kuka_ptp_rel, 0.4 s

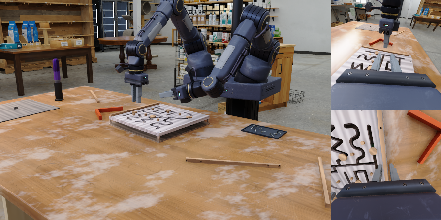R joints -23 59 -31 74 7 53 6, 582 -156 84, 1 -1 -100, -9 -100 1, 21. L joints 5 63 -2 81 70 63 39, 569 -2 127, 10 -96 -26, -99 -10 0, 26. Torso joints 505. Base. Camera 1578 829 431, -74 -61 -27, -63 77 0

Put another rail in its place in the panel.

R: PTP_REL {A1 -3.02, A2 -8.81, A3 -2.15, A4 7.70, A5 -1.45, A6 1.26, A7 0.90}
L: PTP_REL {A1 0.00, A2 0.03, A3 -0.01, A4 -0.07, A5 -0.01, A6 0.02, A7 0.05}
